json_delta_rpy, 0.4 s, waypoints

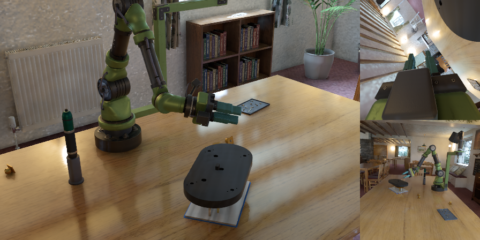R 416 188 201, 62 76 -20, -41 10 -91, 30. Camera 1268 -612 718, -74 52 -42, 58 81 -2

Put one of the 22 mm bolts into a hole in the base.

{"arm": {"position": {"x": -55.0, "y": 151.1, "z": -6.1}, "rotation": {"roll": 2.6, "pitch": 21.4, "yaw": 9.6}}}
